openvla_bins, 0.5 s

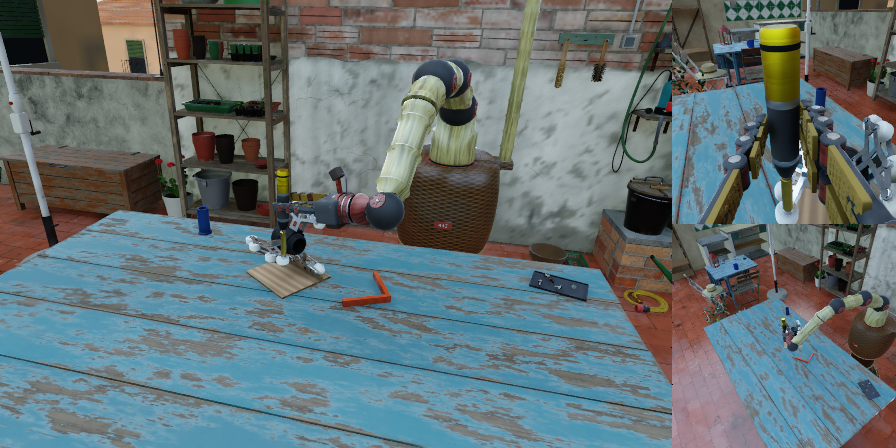R -124 -49 1079, -82 -8 57, 56 -33 76, 30. Base. Camera 664, 2 -91 -41

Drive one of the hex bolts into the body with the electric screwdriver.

128 129 128 128 128 128 0 128 128 128
